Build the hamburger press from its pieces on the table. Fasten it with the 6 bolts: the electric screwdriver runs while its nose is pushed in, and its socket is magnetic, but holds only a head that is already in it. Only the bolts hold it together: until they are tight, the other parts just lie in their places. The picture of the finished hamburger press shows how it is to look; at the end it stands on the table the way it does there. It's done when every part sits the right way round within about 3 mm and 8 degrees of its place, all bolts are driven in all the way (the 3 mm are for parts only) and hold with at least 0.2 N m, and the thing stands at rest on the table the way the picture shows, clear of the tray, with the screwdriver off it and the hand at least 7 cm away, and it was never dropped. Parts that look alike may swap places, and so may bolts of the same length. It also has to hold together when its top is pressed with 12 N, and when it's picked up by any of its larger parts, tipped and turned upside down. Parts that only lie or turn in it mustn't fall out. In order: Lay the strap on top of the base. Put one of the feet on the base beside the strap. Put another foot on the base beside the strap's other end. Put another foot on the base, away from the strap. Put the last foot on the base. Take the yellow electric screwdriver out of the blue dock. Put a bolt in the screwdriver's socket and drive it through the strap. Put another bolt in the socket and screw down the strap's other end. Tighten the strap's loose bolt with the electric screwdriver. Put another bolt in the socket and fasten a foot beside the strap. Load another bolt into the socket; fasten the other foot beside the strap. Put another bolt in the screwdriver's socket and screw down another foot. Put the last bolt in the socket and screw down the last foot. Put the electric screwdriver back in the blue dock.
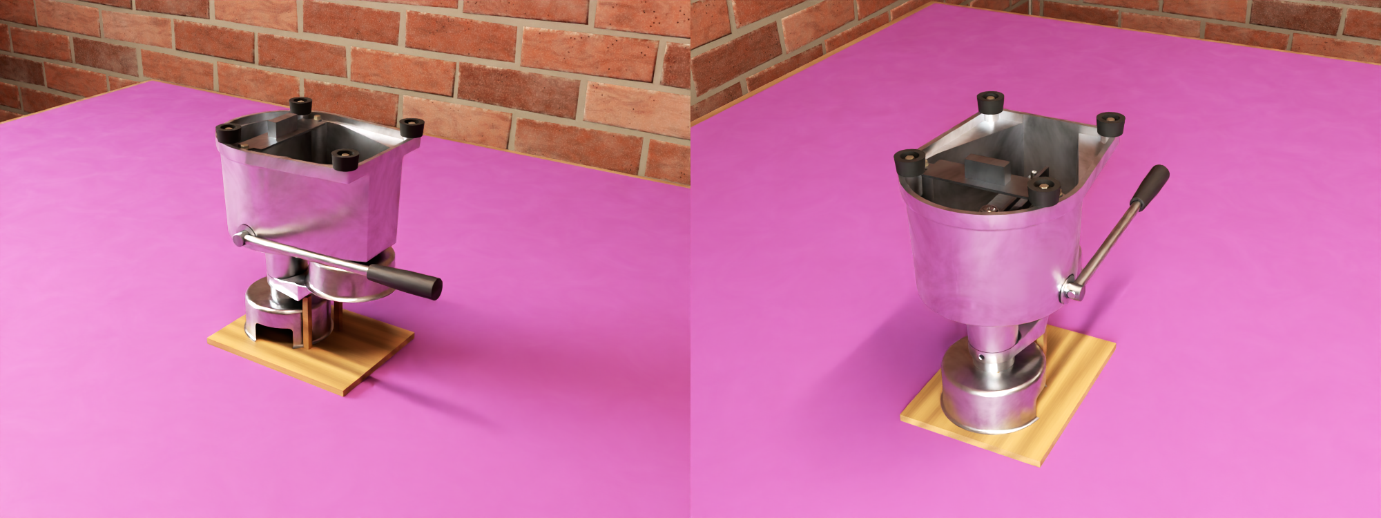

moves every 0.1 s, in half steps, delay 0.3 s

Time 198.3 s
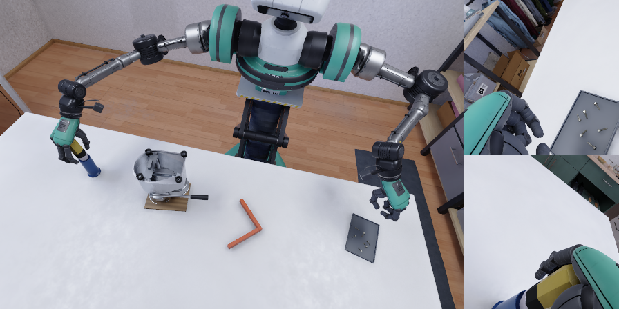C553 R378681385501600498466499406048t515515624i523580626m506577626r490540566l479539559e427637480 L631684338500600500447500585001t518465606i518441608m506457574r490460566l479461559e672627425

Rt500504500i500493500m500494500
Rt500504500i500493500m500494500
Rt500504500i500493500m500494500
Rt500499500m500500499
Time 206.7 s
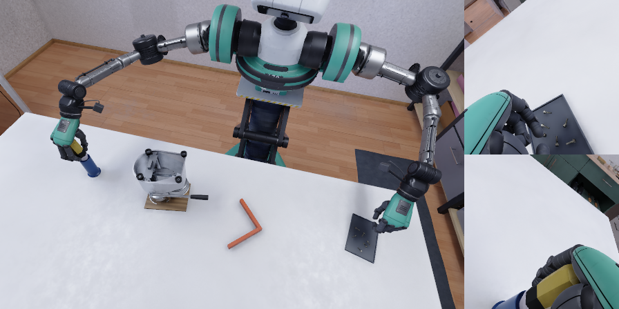C553 R378681384501600498467499406027t515524624i523566625m506566625r490543556l478542551e427638480 L630695332490599509544497590001t518465606i518441608m506457574r490460566l479461559e673625427

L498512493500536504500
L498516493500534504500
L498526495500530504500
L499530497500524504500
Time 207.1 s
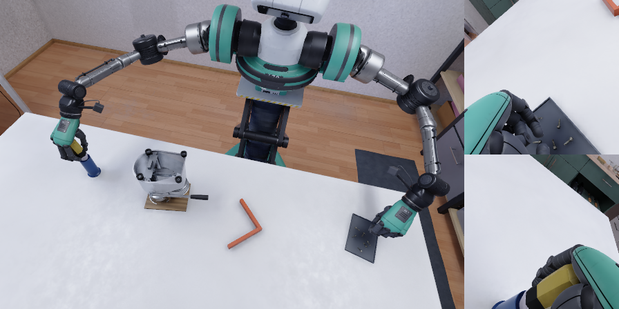C553 R378681384501600498466499406027t515524624i523566625m506566625r490543556l478542551e427637480 L630697331489599513566498575001t518465606i518441608m506457574r490460566l479461559e670634423

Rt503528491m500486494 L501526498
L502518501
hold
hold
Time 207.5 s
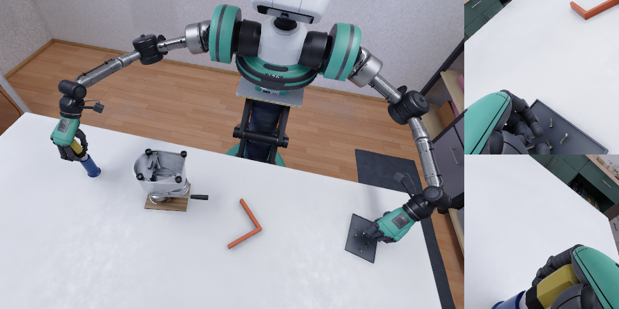C553 R378681384501600498466498406027t515524624i523566625m506565625r490543556l478542551e427637481 L630702330488598515579500562001t518465606i518441608m506457574r490460566l479461559e664642417

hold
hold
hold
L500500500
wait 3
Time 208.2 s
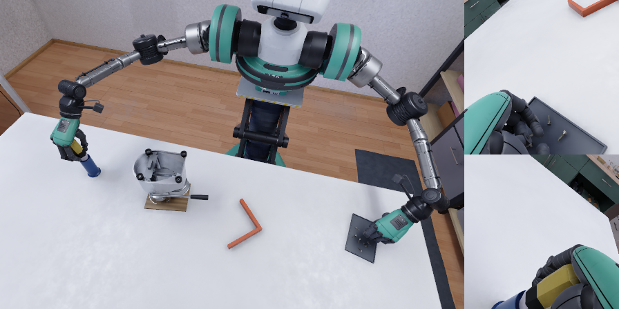C553 R378681384501600498466499406027t515524624i523566625m507565625r490543556l478542551e427637480 L630704330489598515579500561001t518465606i518441608m506457574r490460566l479461559e663644417

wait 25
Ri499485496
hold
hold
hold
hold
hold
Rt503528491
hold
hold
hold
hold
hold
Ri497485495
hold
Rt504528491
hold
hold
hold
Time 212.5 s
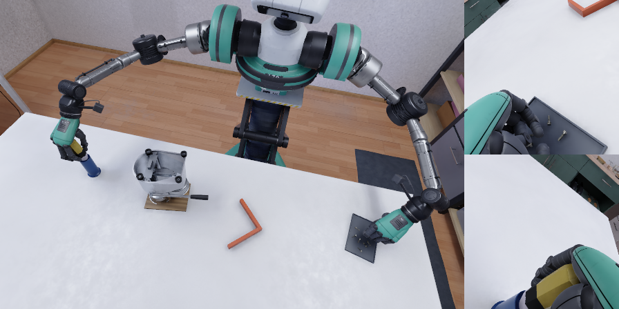C553 R378681384501600498466499406027t515524624i524565626m507565625r490543556l478542551e427637480 L630704330489598515579500561001t518465606i518441608m506457574r490460566l479461559e663644417

Rt503528491
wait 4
L499502502
L495506502500502500500
L490512505
L480520512500504500500
Rm499487495 L477526515500504500500
L480528512500504500500
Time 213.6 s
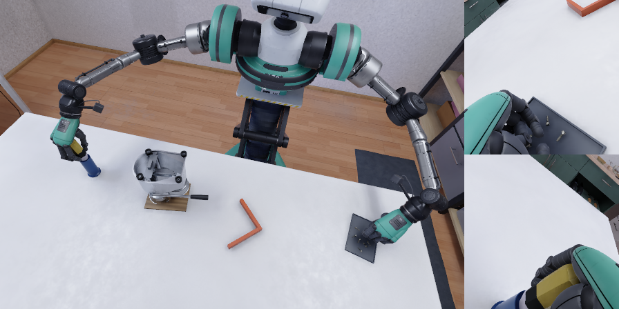C553 R378681384501600498466499406027t515524624i524566626m507565625r490543556l478542551e427637480 L629705330489598515580500560001t518465606i518441608m506457574r490460566l479461559e663644417

L489524506
L495518502500502500500
L497512501
hold
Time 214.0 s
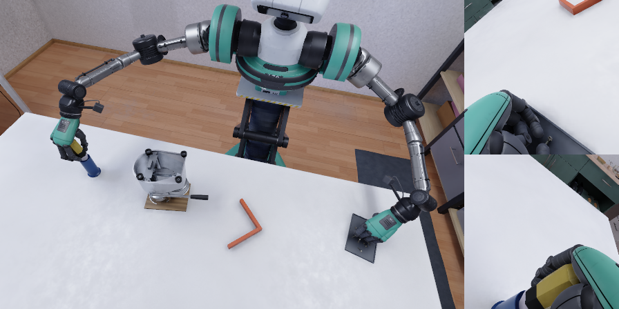C553 R378681384501600498466499406027t515524624i524566626m506565625r490543556l478542551e427637480 L625711332489598516581500558001t518465606i518441608m506457574r490460566l479461559e662646417

hold
hold
hold
hold
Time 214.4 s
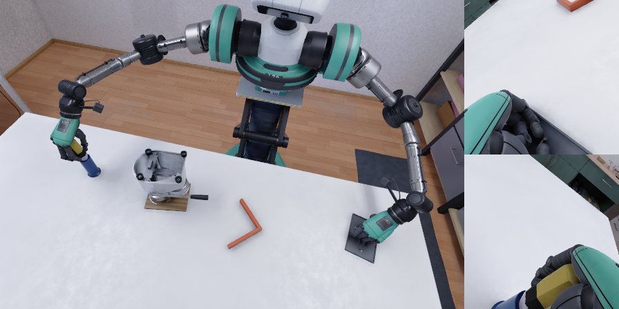C553 R378681384501600498466499406027t515524624i524566626m506565625r490543556l478542551e427637480 L624713333489598516582500558001t518465606i518441608m506457574r490460566l479461559e662647417

L502500501
L500502500
L500504500
L500504500
hold
Lt500499500i500502500
Li500501500
Lt500497499i500503499m500500498r500500498l500500499
Lt500495498i501505498m500500497r500500497l500500497
L502504501t500495498i501505498m500500497l501500497
Lm500500497r500500497
Lt500497499i500502499m500500497r500500497l501499498
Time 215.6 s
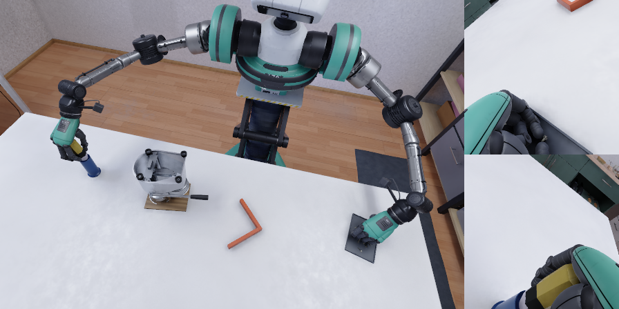C553 R378681384501600498466499406027t515524624i524566626m506565625r490543556l478542551e427637480 L624713333489598515582500558000t518463606i518442607m506457574r490460565l479461559e661648417

Li500503499m500500497l500500498
L500502500m500500497r500500497l500500498
Lm500500497l500500498
Lt501497499i501504499m500500497r499499497l500500498
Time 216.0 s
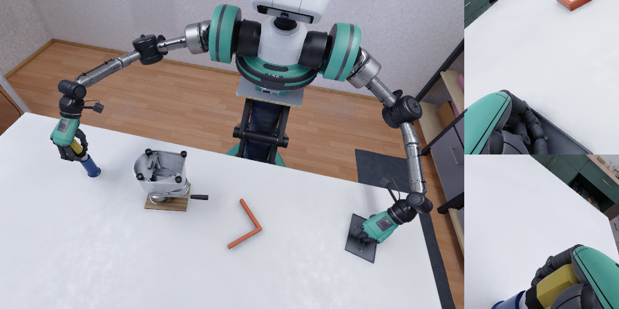C553 R378681384501600498466499406027t515524624i524566626m506565625r490543556l478542551e427637480 L625713333489598516582500558000t518460604i519446606m506457569r491460561l480460555e661648417

Lm500500497l500499498
Lm500499498
L501504503t500496499m500499498r500499499l500499499
Ll500499499
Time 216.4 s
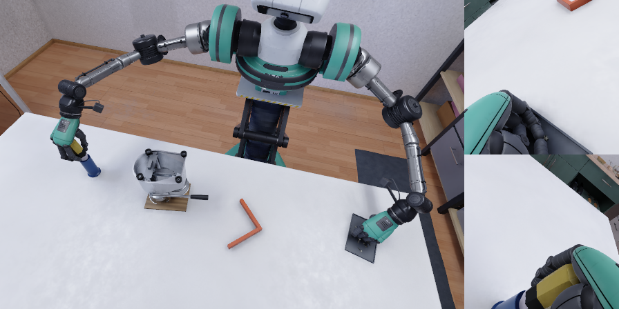C553 R378681384501600498467499406027t515524624i524566626m506565625r490543556l478542551e427637480 L624713332489598515582500558000t518460604i519446606m507457565r490459558l479460553e661648417

Lm500499499r500499499
Lr500499499l500499499
Ri497484494 Lr500499499e479544509
R502496501 L499500502
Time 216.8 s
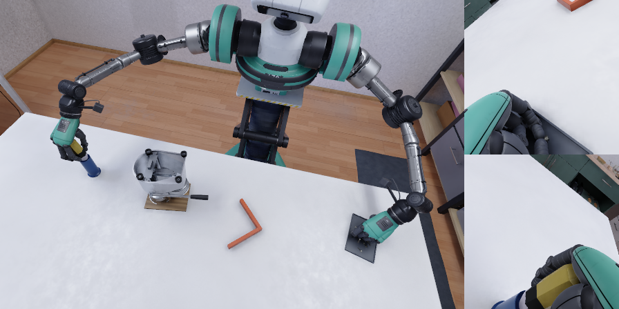C553 R378681384501600498466499406027t515524624i524566626m506565625r490543556l478542551e427637480 L625713332489598515582500558000t518460605i520447607m507456563r490458557l478459551e661648417

R501486498 L501492503
R501470498i498484495 L499474502t500499499i500502499l500500501
R500446500 L497452503502500501500m500501502r500500502
R499426502 L481446504506498507500t500497499i500504498l501501501
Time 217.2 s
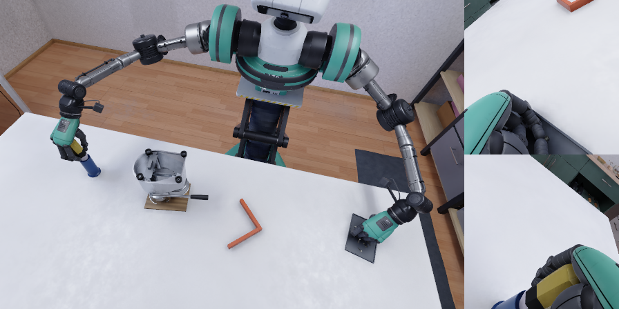C553 R378681384501600498467499406027t515524624i524566625m506565625r490543556l478542551e427637480 L624713333489598516582500558000t518459605i520446607m507455563r490457556l478458551e659653418

R496416499 L455456504512494518500t501496498m500500501r500500501
R496414494 L431472508520492525500t501495498i501505498
R495416490 L420480512523492528500m500499499r500499499l500499499
R502412490 L417484515523494528500i501505497
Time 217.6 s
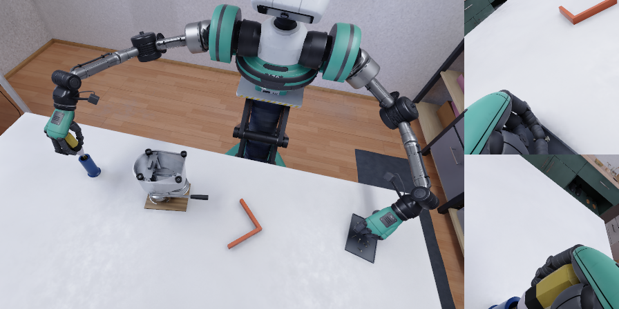C553 R378670384501600498466499406027t516523624i524565625m506565625r490543556l478542551e426634480 L621704333486597518581501559000t518460605i519447607m507456564r490458557l478459552e661650418

R516406491500498500500 L419486516523492528500t501494497
R537404493 L419486516523492528500m500500499r499500499
R560414489500494500500 L419486516523492528500
R576426486500492500500 L417486515523492528500e476522495
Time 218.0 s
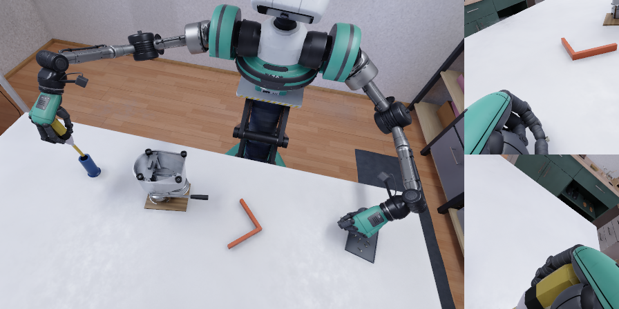C553 R377653382501600498466499406027t516523624i524565625m506565625r490543556l478542551e425631474 L604700336466588532577506563000t518460605i519447607m507455563r490457557l478458551e657654416

R582434487500492500500 L417484515523492528500
R584436487497492501500 L419482516523492528500
R587436486498492499500m499488496 L421484517523492528500
R590438483498492499500 L421484517522492528500
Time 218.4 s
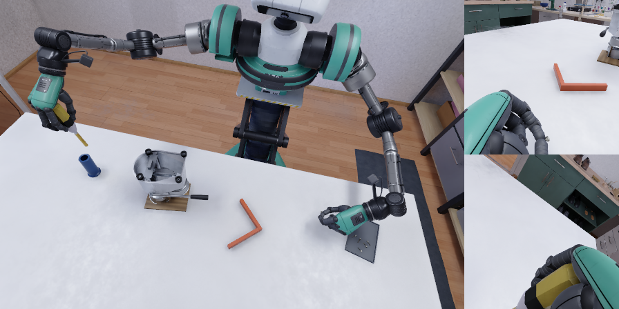C553 R390636380501600499471499404027t516523624i524565625m506565625r490543556l478542551e425628471 L586696340448573544571510569000t518459605i519447607m507455563r490457556l478458551e651660415

R594444478498490499500 L417486515522492528500
R601456477500490500500 L414486516523490528500
R605468478500490500500t502528491 L414486516523490528500
R606480481498490499500 L416488517523492528500
